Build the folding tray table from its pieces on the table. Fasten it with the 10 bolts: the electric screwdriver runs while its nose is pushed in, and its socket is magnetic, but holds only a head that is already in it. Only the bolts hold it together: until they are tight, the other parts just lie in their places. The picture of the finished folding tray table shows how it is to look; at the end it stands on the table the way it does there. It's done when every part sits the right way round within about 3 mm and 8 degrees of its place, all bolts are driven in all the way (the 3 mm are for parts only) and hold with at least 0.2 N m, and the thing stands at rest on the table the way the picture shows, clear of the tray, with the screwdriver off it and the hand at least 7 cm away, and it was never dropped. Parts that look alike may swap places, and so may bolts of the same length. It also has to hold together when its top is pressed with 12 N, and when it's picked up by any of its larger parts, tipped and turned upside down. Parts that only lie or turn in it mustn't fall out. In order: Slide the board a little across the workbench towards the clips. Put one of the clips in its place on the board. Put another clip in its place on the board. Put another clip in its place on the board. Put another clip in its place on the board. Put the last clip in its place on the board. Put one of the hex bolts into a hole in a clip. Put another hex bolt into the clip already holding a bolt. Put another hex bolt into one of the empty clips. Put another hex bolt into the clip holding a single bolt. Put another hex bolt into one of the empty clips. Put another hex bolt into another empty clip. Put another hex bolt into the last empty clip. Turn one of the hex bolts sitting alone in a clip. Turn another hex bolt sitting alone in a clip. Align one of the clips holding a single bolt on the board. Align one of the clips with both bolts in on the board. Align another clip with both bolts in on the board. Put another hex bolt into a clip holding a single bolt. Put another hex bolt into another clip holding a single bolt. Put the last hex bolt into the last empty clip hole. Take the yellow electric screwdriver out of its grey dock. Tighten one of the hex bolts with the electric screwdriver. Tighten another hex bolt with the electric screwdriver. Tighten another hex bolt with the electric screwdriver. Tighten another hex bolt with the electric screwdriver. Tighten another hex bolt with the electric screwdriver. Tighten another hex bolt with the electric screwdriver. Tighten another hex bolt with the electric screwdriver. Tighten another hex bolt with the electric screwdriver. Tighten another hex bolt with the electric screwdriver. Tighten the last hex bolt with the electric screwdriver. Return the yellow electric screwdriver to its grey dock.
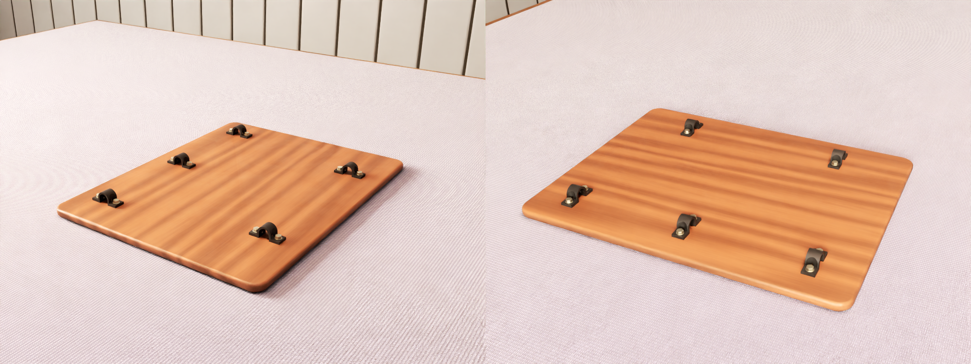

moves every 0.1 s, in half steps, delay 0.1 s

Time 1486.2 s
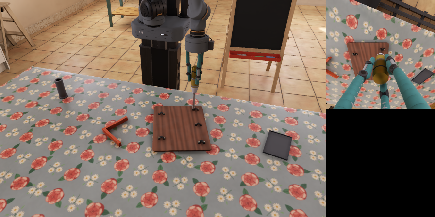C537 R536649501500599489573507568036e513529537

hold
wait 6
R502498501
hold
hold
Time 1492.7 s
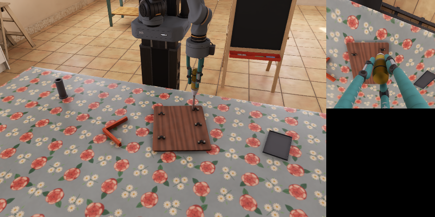C537 R536650497500600499573500568036e513533530

hold
hold
hold
hold
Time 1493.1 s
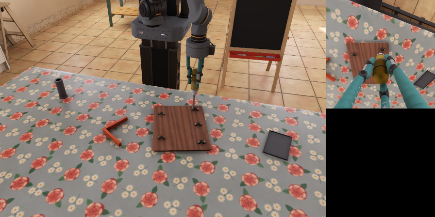C537 R536651497500600499573500568036e513533530

hold
hold
hold
hold
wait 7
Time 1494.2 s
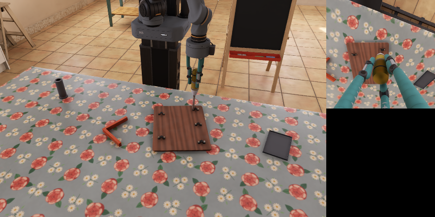C537 R536651497500600499573500568036e513533530

hold
hold
hold
R501504498
R501506498
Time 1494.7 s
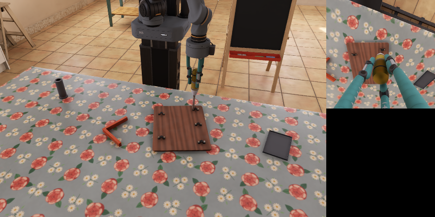C537 R536651497500600499573500568036e513533530

hold
hold
hold
R501506498
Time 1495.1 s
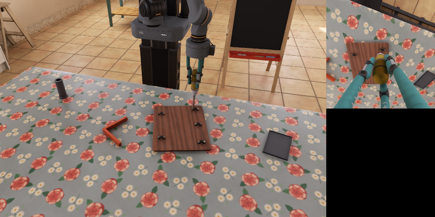C537 R536651497500600499573500568036e513533530

hold
hold
R501506498
hold
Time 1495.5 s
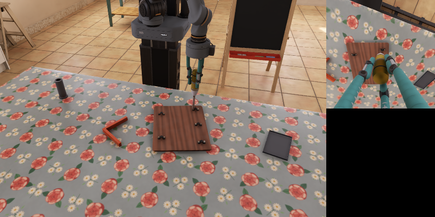C537 R536651497500600499573500568036e513534530

hold
hold
R501506498
hold
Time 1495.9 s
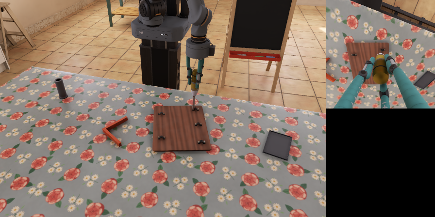C537 R536651497500600499573500568036e513534530

hold
hold
R501506498
hold
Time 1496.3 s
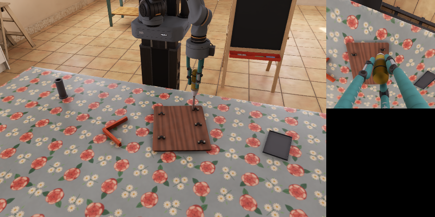C537 R536651497500600499573500568036e513534530

hold
R501506498
hold
hold
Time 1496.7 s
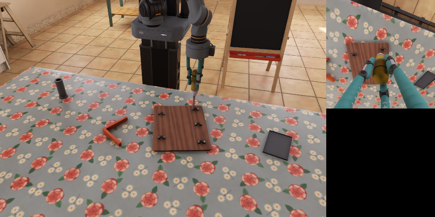C537 R536652497501600499572500569036e513534530

R501506498
hold
hold
hold
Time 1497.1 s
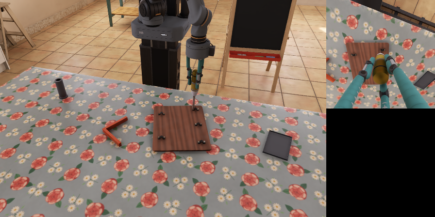C537 R536652497500600499573500568036e513534530

hold
hold
hold
hold
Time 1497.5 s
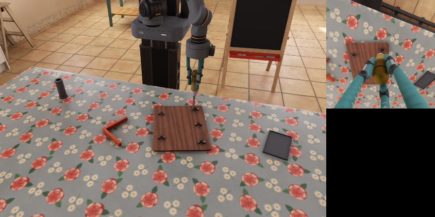C537 R536652497500600499573500568036e513534530

hold
hold
hold
hold
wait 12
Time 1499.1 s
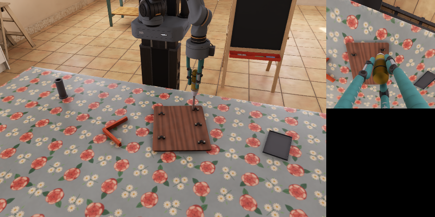C537 R536652497500600499573500568036e513534530

R497506497501500496500
R490500493502500492500
R483498488506500487500
R475500486509500484500
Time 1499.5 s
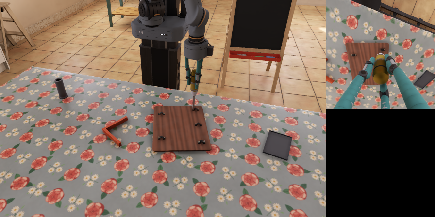C537 R534651496506600502573494569036e509534528

R473504485510500482500
R473504485507502483500
R475506486509500486500
R475508486509500486500
